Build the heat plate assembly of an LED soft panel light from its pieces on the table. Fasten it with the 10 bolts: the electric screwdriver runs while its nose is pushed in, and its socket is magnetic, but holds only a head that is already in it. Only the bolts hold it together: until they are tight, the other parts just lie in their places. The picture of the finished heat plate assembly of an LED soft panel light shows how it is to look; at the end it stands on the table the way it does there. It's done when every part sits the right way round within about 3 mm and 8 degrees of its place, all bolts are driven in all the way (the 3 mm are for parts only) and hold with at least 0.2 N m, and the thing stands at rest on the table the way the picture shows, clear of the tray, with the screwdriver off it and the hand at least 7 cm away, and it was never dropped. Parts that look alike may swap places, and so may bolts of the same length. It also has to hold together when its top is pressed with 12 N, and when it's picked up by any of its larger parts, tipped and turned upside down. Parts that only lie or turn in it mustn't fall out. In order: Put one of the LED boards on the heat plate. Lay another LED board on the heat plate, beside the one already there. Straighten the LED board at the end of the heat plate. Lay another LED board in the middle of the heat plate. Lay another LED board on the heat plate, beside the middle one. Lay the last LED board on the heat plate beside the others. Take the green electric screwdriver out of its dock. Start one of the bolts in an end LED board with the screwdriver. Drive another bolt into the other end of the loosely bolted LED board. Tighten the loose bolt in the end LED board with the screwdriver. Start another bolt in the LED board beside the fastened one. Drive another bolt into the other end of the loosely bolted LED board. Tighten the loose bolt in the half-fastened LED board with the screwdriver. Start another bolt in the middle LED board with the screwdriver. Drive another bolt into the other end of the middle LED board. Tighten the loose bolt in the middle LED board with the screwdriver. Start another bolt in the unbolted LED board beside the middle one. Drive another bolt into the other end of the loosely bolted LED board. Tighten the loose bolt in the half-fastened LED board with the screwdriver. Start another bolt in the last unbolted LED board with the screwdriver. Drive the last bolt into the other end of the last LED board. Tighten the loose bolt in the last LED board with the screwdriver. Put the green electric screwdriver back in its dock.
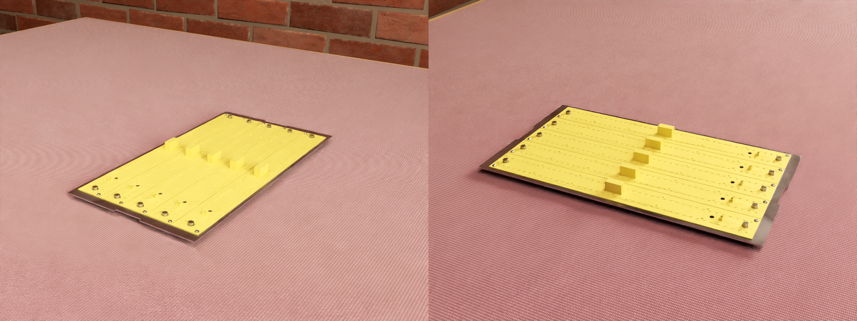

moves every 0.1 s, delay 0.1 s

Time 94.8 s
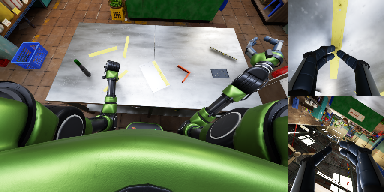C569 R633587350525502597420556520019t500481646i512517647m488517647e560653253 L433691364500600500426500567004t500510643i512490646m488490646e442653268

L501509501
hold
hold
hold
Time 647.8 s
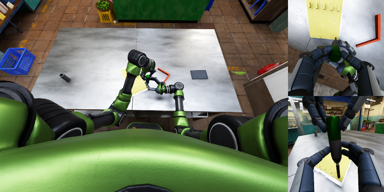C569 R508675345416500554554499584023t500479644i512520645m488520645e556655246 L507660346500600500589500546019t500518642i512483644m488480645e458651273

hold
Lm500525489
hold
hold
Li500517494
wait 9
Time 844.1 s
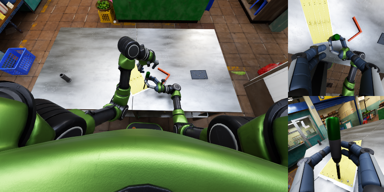C569 R506676349417494556551533579023t500479644i512519645m488519645e556655251 L506634345508598518597488521050t500534645i512467646m488467646e461648282

R504497505497500502500
R503493504
R502493502
hold
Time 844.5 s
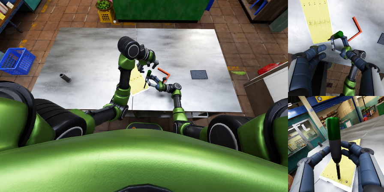C570 R508676352417495556549542577023t500479644i512519645m488519645e557655254 L506634345508598518597488521050t500534645i512467646m488467646e461648281

hold
hold
hold
hold
hold
hold
hold
hold
hold
hold
hold
hold
hold
hold
hold
hold
hold
hold
hold
hold
hold
hold
hold
hold
hold
hold
hold
hold
hold
hold
hold
hold
hold
Rt500518493
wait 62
Rm500485495
hold
hold
hold
hold
hold
hold
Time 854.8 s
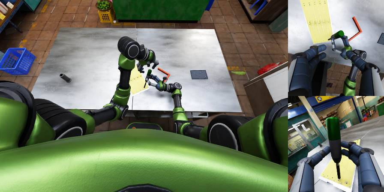C569 R509675352417495556549542576023t500479644i512519645m488520646e557655254 L506634345508598518597488521050t500534645i512467646m488467646e461648281

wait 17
R502496499
R507489500500502499500
R517483501500505498500
R532483502501509497500
R546485504502513496500
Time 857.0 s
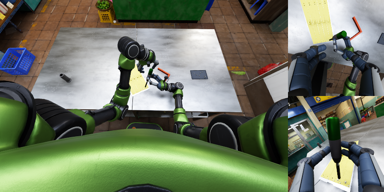C570 R512672353419496559552541575023t500479644i512519645m488520646e557655252 L506634345508598518597488521050t500534645i512467646m488467646e461648281

R556487505503516495500
R560486507503517494500
R561487507502517494500
R561488508502518494500
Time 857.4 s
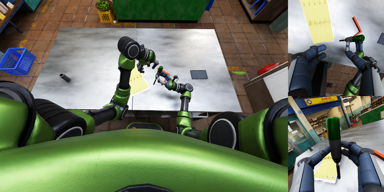C569 R531668355431499572567535565023t500479644i512519645m488520646e557655247 L506634345508598518597488521050t500534645i512467646m488467646e461648281

R561490508502518494500
R561492508503518494500
R561494508503518494500
R560495508503518494500
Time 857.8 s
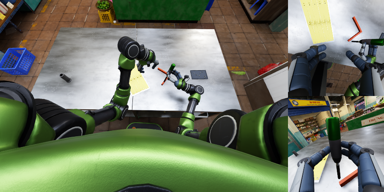C569 R553665359447501585581529551023t500479644i512519645m488520646e557655245 L506634345508598518597488521050t500534645i512467646m488467646e461648281

R560495507502518494500
R559494508502518494500
R559495509502518494500
R559497510502518493500
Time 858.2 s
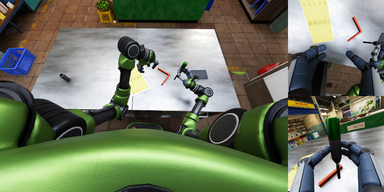C569 R574664362466502594592521533023t500479644i512519645m488520646e558655246 L506634345508598518597488521050t500534645i512467646m488467646e461648281

R558502512502518493500
R557505513502518494500
R556506513503518494500
R555506512502518494500
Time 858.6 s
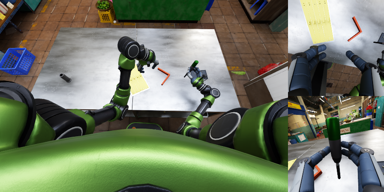C569 R594664366486501599598514514023t500479644i512519645m488520646e562655249 L506634345508598518597488521050t500534645i512467646m488467646e461648281

R555508512502518493500
R553508512502517494500
R550507512502517494500
R544506511502515495500
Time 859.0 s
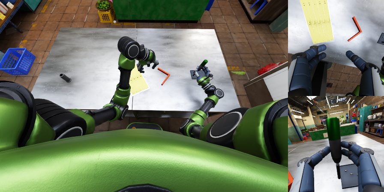C569 R614667371506499600600506494023t500479644i512519645m488520646e567654253 L506634345508598518597488521050t500534645i512467646m488467646e461648281

R538505510501513496500
R530506507501510497500
R519509503
R509511499500503499500
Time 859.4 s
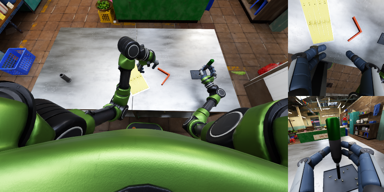C569 R627670374520496598598502480023t500479644i512519645m488520646e572653258 L506634345508598518597488521050t500534645i512467646m488467646e461648281

R502507498500501499500
R499503498
hold
hold
hold
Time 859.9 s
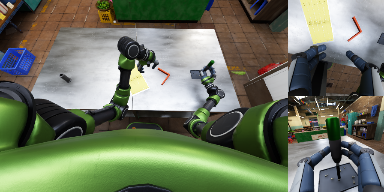C569 R628673374522496598598501478023t500479644i512519645m488520646e573652259 L506634345508598518597488521050t500534645i512467646m488467646e461648281

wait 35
Rm500485494
hold
hold
hold
hold
hold
R499500500
R498502501501500500500
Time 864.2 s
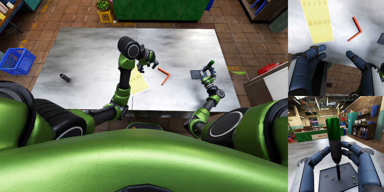C569 R628673374522496598598501478023t500479644i512519645m488519645e573652258 L506634345508598518597488521050t500534645i512467646m488467646e461648281

R498503501
R498503500
R499501499
R499500499
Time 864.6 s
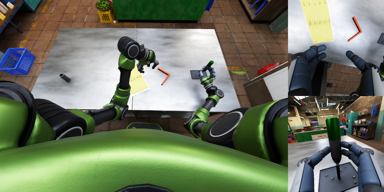C569 R628674375522496598598501478023t500479644i512519645m488519645e573652259 L506634345508598518597488521050t500534645i512467646m488467646e461648281

R499500499
hold
hold
R500499499
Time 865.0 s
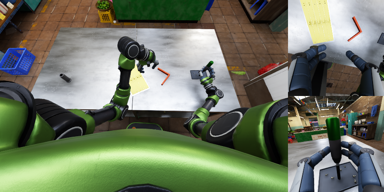C569 R628675375522495598598501478023t500479644i512519645m488519645e574652259 L506634345508598518597488521050t500534645i512467646m488467646e461648281

hold
R499500499
hold
R499500499
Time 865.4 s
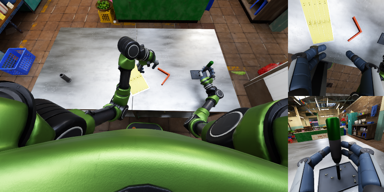C569 R628675375522495598598501478023t500479644i512519645m488519645e574652259 L506634345508598518597488521050t500534645i512467646m488467646e461648281

R499498499
hold
hold
hold
hold
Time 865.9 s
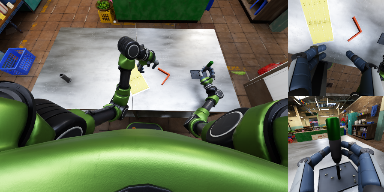C569 R628675375522495598598501478023t500479644i512519645m488519645e574652259 L506634345508598518597488521050t500534645i512467646m488467646e461648281

hold
Rm500485495
hold
hold
R496499498
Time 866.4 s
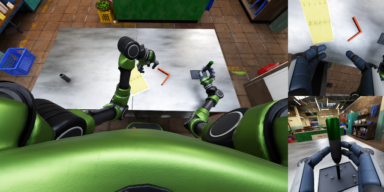C569 R628675375522495598598501478023t500479644i512519645m488519645e574652259 L506634345508598518597488521050t500534645i512467646m488467646e461648281

R492500497500499500500
R488500496500496500500
R485499496500493500500
R485499496500491500500
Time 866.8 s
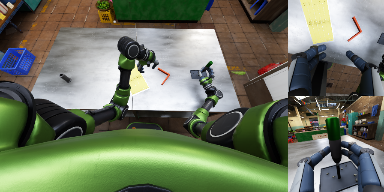C569 R626675374520495598598501480023t500479644i512519645m488520646e573652259 L506634345508598518597488521050t500534645i512467646m488467646e461648281

R485498496500489500500
R485499497500487500500
R485499499500486500500
R487499504500485500500
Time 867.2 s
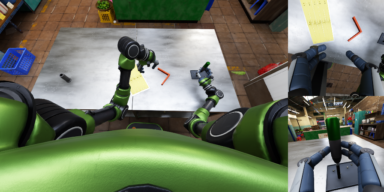C569 R621675373508496600600501492023t500479644i512519645m488520646e574652259 L506634345508598518597488521050t500534645i512467646m488467646e461648281

R489499508500485500500
R492498512500485500500
R493498514500486500500
R494498515500489500500
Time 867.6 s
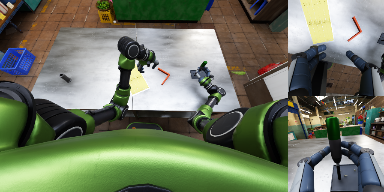C569 R617675375491495599600501509023t500479644i512519645m488520646e581649266 L506634345508598518597488521050t500534645i512467646m488467646e461648281

R493499514500491500500
R493499512500493500500
R494499511
R495499508
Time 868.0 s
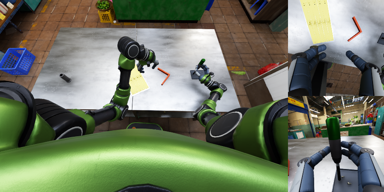C570 R615675380479495598598502521023t500479644i512519645m488520646e587644273 L506634345508598518597488521050t500534645i512467646m488467646e461648281

hold
R498498501
hold
R499496499
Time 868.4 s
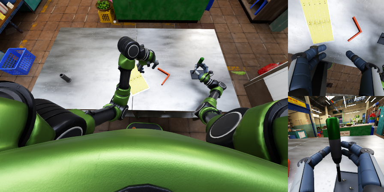C569 R614675383477496597597502523023t500479644i512519645m488520646e588643276 L506634345508598518597488521050t500534645i512467646m488467646e461648281

R498493499
R498490500
R498488500
R499488500
